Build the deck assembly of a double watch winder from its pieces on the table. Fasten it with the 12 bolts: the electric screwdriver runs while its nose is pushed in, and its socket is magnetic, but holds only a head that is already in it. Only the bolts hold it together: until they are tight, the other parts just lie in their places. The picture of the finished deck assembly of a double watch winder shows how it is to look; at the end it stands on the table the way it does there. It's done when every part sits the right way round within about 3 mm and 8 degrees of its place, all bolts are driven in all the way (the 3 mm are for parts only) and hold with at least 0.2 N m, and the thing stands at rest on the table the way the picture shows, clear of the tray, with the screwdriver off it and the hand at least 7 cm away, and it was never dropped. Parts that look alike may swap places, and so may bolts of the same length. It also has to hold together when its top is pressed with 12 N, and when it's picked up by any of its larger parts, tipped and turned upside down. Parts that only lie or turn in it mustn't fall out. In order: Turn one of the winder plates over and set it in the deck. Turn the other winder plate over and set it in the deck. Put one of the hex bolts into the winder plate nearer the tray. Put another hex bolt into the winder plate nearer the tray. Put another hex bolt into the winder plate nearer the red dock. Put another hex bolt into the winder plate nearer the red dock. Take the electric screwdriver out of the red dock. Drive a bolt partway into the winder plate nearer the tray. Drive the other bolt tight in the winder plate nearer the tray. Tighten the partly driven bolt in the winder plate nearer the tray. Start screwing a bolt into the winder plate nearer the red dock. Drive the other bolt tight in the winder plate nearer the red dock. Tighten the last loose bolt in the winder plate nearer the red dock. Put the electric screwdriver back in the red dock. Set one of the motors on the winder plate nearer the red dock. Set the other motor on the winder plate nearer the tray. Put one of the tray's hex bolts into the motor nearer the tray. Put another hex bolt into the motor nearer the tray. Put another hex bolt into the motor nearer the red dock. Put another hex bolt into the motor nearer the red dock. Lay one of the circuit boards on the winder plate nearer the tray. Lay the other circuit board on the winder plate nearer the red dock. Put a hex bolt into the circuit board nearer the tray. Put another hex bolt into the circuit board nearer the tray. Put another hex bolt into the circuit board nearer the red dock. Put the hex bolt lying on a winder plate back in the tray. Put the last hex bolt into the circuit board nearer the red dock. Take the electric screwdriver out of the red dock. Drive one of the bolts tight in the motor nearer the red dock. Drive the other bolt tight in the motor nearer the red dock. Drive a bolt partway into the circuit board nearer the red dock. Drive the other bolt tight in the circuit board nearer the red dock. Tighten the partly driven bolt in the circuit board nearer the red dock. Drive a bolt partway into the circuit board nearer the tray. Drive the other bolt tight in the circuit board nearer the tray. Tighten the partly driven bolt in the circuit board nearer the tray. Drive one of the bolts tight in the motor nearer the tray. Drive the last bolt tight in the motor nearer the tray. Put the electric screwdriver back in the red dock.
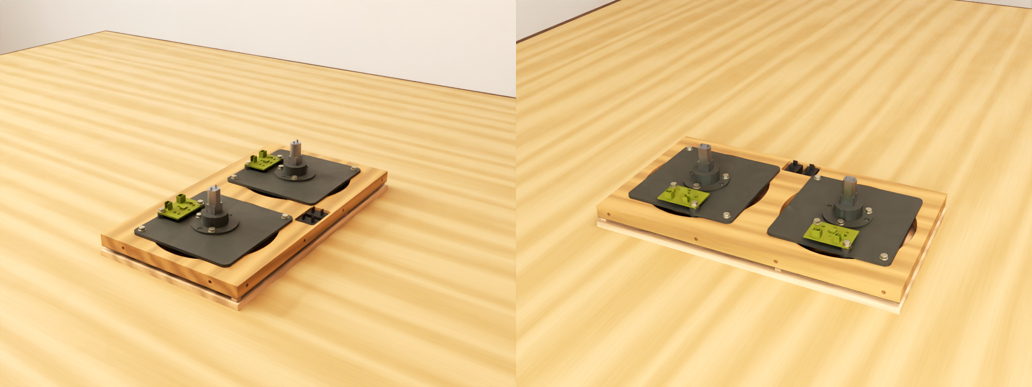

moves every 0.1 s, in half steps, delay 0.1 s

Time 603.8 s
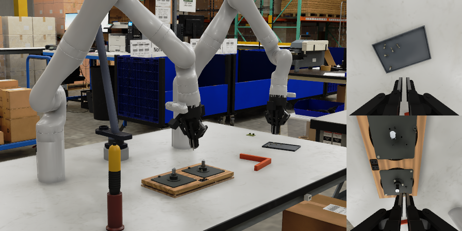C510 R515598648511597522423494563005e446471616 L613610756496600492574498432008e568469753

R468510472483438494500 L532522541511442498500
R468508472482434495500 L531524536510448496500
R468508472485432495500 L524528532509456497500
R467510471485432498500 L514532517507474499500
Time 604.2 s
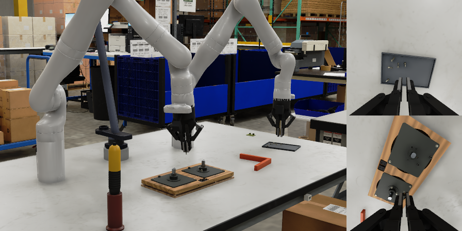C510 R509600642507599514402504519005e444471612 L620615764499600499594500466008e574474747

R467510471486432499500 L507534510504488499500
R468508472486432499500 L503526503
R466510472487432501500 L501516501
R466512472489432502500 L500506497
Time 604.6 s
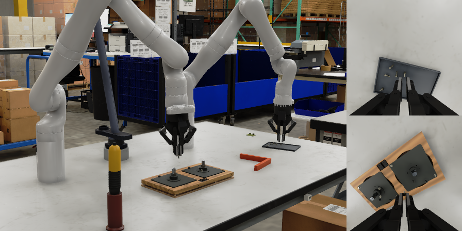C510 R501602636502600507405504468005e442472607 L621620766500600500596500472008e578477746

R466516472489432502500 L499504499
R470524476490442504500
R482538484493462501500
R492546494496482501500
